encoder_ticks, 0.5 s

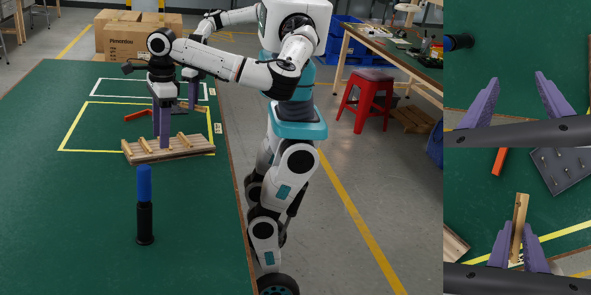R joints 71 31 -92 111 -109 85 106, 378 -92 77, 0 0 -100, -42 -91 0, 18. L joints 56 73 -44 88 -100 103 32, 438 498 215, 0 -1 -100, 37 -93 1, 62. Torso joints 391. Base. Camera 315 1519 724, -4 -89 -46, -100 0 7
2860,2402,1004,3306,810,3018,3250,18,2689,2877,1546,3052,913,3217,2412,62,391,0,0,2048

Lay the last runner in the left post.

2822,2195,1027,3234,776,3080,3613,0,2794,2847,1539,2835,840,3270,1972,62,391,0,0,2048
